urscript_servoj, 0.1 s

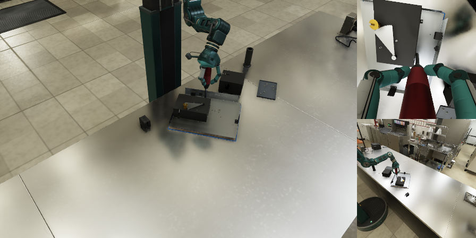R joints 19 15 94 -36 -85 -125, 456 -204 161, 1 -5 -100, -20 98 -6, 28, tips 0 -21 151, 21 12 152, -20 11 151. Torso joints 783. Base. Camera 1154 -1002 932, -54 48 -69, 67 74 0
servoj([0.3288, 0.2546, 1.6464, -0.6342, -1.4781, -2.1775])
rq_move(206)
set_thumb([0.000, -0.021, 0.151])
set_index([0.021, 0.012, 0.152])
set_middle([-0.020, 0.011, 0.151])
set_torso([0.783])
set_base([0.000, 0.000, 0.0000])

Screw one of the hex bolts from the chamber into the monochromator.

servoj([0.3287, 0.2582, 1.6536, -0.6325, -1.4882, -2.1845])
rq_move(232)
set_thumb([-0.002, 0.002, 0.139])
set_index([-0.008, 0.000, 0.135])
set_middle([0.010, -0.014, 0.127])
set_base([0.000, 0.000, 0.0001])
